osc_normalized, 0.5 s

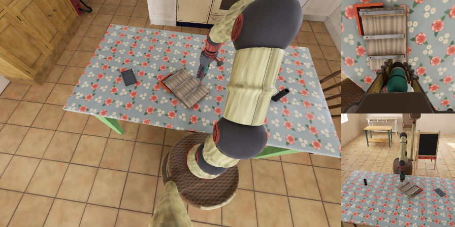R 524 -214 927, 1 1 -100, 39 -92 -1, 34. Base. Camera 33 171 1623, 38 -13 -91, -31 -95 0

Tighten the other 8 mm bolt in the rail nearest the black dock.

[-0.001, 0.000, -0.015, 0.000, 0.000, 0.000, 0.98, 0.000, 0.000, 0.000]
